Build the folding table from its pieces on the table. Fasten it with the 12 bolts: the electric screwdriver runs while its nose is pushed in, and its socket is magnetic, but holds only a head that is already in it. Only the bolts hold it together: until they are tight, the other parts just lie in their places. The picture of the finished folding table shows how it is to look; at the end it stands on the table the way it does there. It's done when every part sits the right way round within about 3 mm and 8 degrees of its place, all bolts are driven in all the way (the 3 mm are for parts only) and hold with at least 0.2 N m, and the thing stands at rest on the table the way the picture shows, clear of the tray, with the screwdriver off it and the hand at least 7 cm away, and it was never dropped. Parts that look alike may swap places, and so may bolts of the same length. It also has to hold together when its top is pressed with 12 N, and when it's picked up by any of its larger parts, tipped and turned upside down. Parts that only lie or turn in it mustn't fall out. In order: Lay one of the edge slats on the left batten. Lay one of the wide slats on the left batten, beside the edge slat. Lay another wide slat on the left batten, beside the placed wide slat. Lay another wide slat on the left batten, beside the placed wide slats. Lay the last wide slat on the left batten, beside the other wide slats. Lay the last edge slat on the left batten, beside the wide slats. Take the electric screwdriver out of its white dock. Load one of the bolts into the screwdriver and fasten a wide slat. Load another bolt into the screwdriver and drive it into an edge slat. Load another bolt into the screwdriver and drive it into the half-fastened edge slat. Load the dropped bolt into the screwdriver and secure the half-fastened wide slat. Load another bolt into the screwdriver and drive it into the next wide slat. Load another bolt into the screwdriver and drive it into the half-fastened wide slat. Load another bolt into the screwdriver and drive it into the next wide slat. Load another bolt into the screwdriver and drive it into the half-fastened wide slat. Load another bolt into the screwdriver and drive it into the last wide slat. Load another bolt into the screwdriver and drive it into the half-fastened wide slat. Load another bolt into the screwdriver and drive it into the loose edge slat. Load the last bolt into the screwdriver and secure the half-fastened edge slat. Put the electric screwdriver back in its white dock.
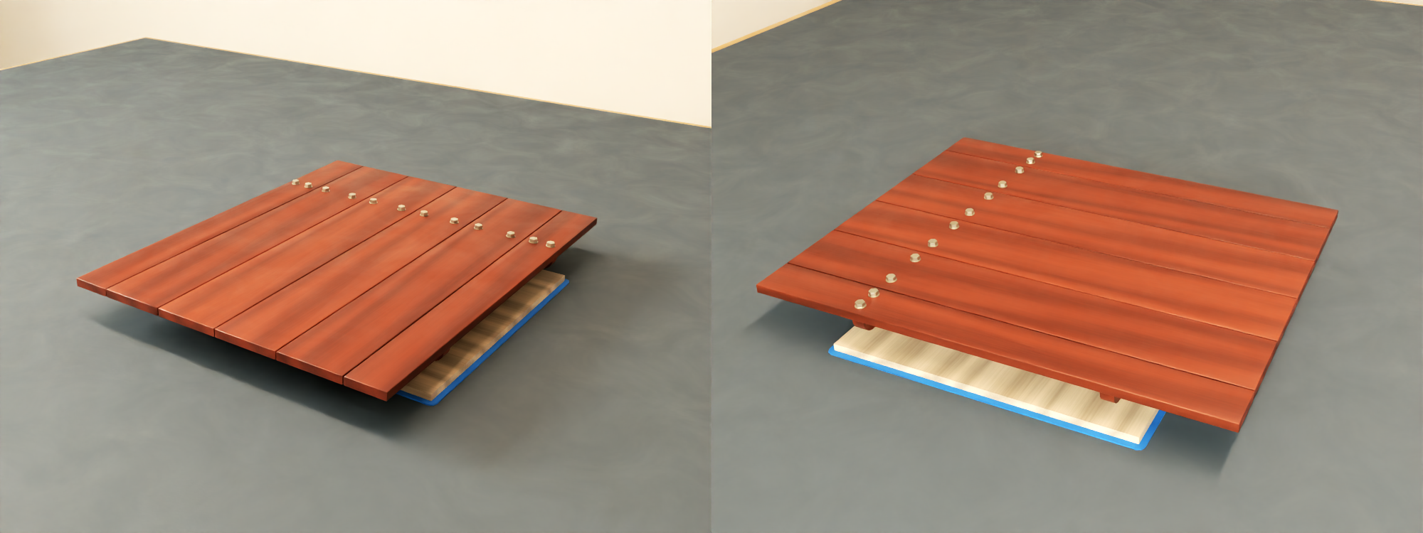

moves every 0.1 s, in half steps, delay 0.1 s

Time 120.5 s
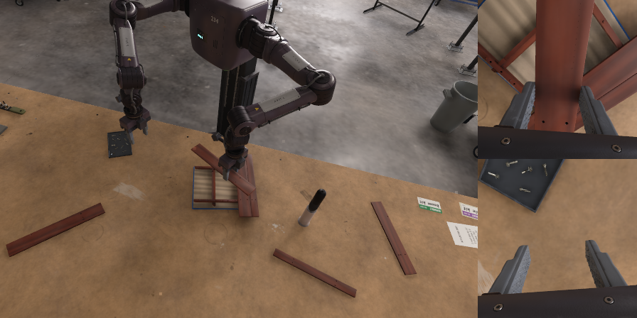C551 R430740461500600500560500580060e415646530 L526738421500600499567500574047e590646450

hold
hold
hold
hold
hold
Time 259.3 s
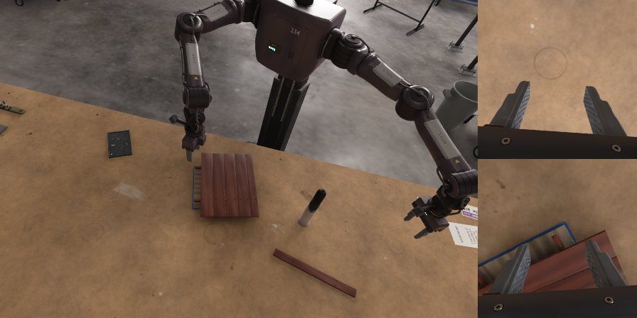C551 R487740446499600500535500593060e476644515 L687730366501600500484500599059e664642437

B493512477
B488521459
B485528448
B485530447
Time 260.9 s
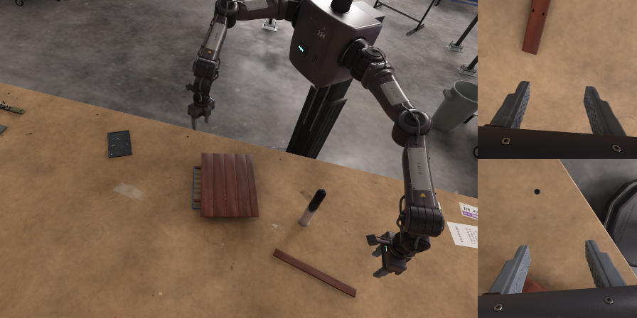C551 R491740488500600500570500571060e510644555 L641729333501600500526500597059e649642407

B483513464
B475519451
B473521447
B475519452
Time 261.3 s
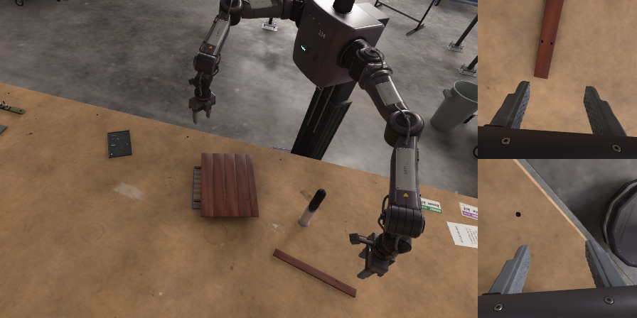C551 R496740502500600500578500562060e525643569 L627729332500600499537500593059e643642402

B482514465
B492506483
hold
hold
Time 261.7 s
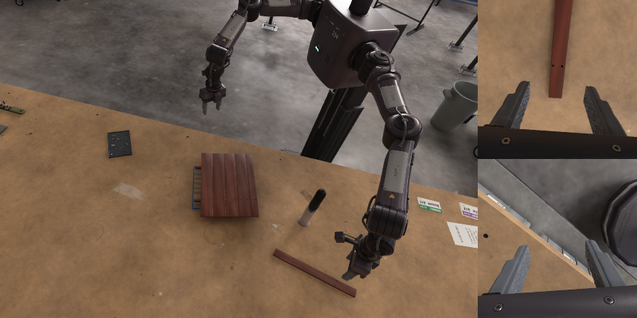C551 R502740512499600500583500555060e533644573 L618729331500600500545500589059e639642400

hold
hold
hold
hold
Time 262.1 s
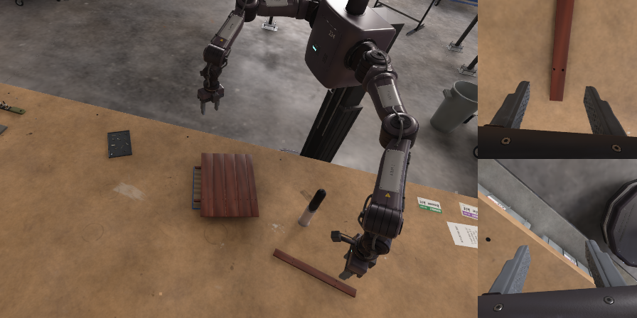C551 R501740512500600500583500555060e533644574 L617729331500600499545500589059e640642401

hold
hold
hold
hold
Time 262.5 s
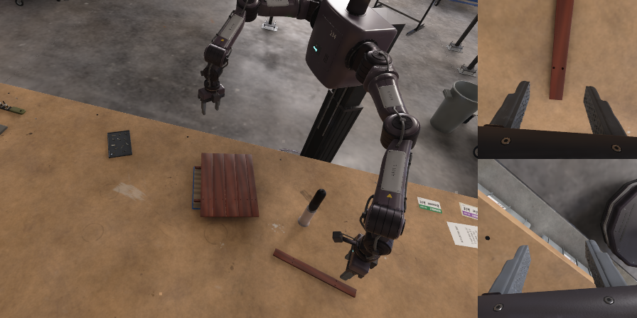C551 R501740512500600500583500555060e533644574 L617729331500600499545500589059e640642401

hold
hold
hold
hold
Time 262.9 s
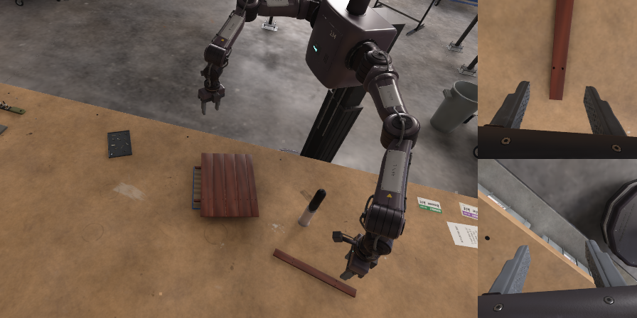C551 R501740512500600500583500555060e533644574 L617729331500600499545500589059e640642401

hold
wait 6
L503498505500500500492
L497506508
L493518512
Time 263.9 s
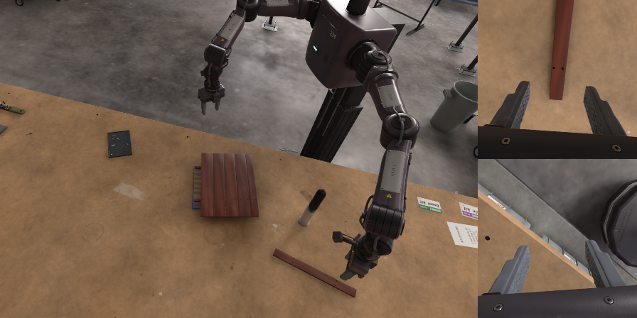C551 R501740512500600500583500555060e533644574 L616730331500600500545500589051e639643401

L483538517
L474558519
L465578523
L461590525
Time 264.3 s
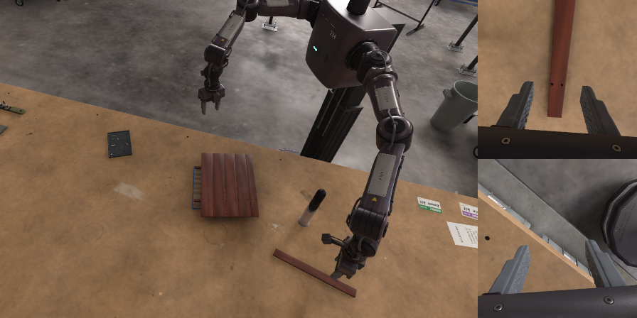C551 R501740512500600500583500555060e533644574 L610746335501600500545500589051e636648401

L465584523
L474568521
L483548517
L493532512
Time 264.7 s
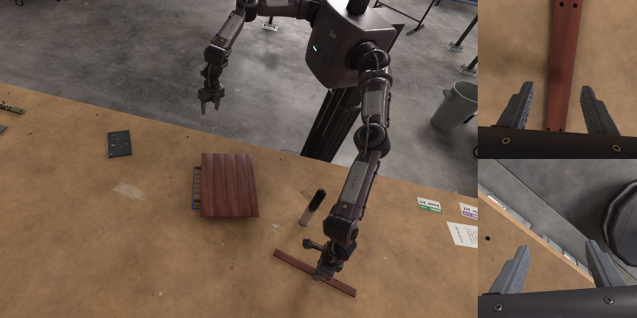C551 R501740512500600500583500555060e533644574 L604760338501600500545500589051e626659405

L500522509
L501514506
L501508506
L501502506e500500500
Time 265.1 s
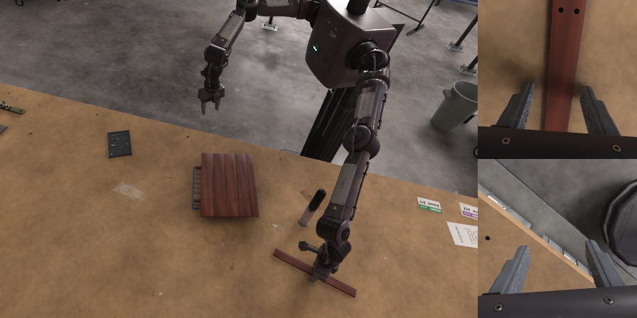C551 R501740512500600500583500555060e533644574 L603764338500600500545500589051e622663407

L503500507
hold
L503498507
L503498507500500500471
hold
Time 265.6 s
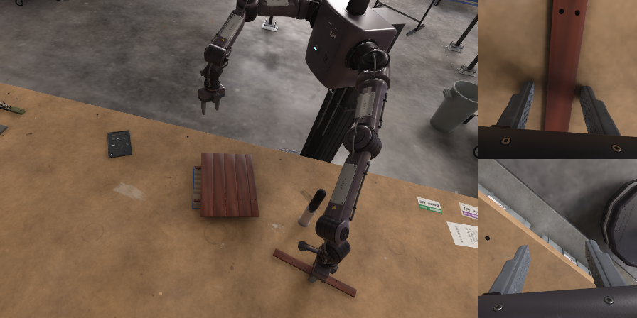C551 R501740512500600500583500555060e533644574 L603764338500600500545500589051e623662407

hold
hold
hold
hold
